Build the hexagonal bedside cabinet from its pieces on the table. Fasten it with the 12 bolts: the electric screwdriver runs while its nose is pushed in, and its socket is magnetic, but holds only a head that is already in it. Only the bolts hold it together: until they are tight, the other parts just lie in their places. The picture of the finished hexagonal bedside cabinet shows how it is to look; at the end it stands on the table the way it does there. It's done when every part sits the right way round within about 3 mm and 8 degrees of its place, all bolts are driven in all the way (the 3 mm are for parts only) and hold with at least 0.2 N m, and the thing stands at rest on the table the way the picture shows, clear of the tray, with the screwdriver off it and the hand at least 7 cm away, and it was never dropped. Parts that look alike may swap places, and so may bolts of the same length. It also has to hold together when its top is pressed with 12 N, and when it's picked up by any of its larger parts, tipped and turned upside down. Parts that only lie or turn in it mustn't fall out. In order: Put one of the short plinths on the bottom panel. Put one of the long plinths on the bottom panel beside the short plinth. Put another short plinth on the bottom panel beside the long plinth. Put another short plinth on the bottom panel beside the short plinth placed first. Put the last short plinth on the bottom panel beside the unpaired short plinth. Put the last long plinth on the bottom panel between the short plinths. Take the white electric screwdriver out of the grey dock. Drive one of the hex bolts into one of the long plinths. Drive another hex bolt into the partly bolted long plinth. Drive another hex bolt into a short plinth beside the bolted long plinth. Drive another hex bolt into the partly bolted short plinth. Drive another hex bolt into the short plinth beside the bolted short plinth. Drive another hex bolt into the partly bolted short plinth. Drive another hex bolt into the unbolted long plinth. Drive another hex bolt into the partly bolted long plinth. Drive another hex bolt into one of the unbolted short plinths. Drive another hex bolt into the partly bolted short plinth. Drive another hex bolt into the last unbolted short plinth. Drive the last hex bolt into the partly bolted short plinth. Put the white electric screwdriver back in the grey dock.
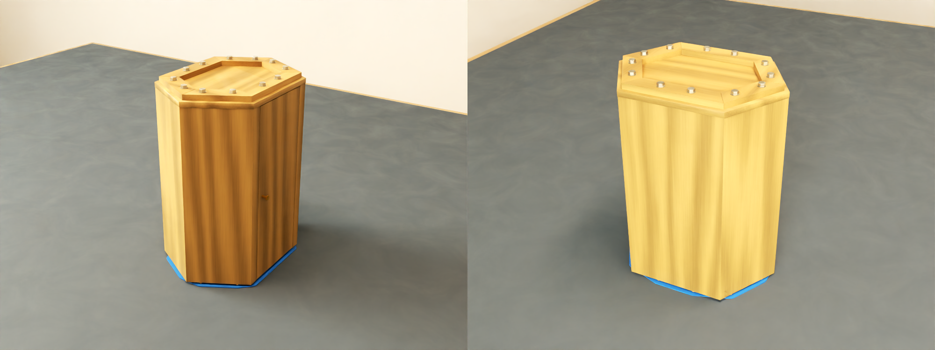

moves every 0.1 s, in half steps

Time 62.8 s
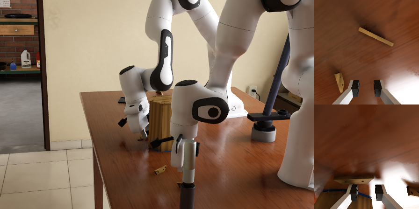C517 R493656643531595491529500596030e523520712 L524648554500600500526500597026e585503551

R487500509
R487500511
R485500514
R480500516
R476500519
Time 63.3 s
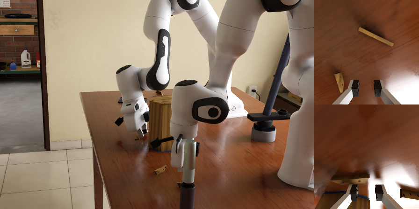C517 R490656646531595491529500596030e522520713 L524648554500600500526500597026e585503551

R474500521
R474500521
R472500521
R472500523
R474502523
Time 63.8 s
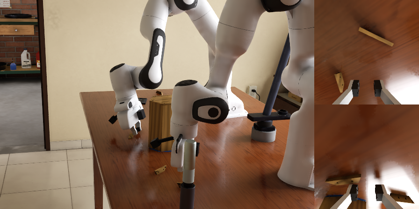C517 R483656651531595491529500596030e520521716 L524648554500600500526500597026e585503551

R474500523
R474500523
R474500521
R474500521
R474500521
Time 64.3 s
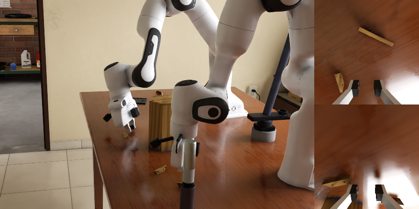C517 R476655657531595490529500596030e519522719 L524648554500600500526500597026e585503551

R472500521
R474500521
R474498523
R474498521
R478500516
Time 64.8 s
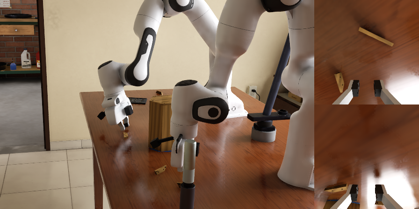C517 R468655663531595491529500596030e517523722 L524648554500600500526500597026e585503551

R485502512
R496494504
R502484500500506500500
R503478494502524502500
R499478494506544503500
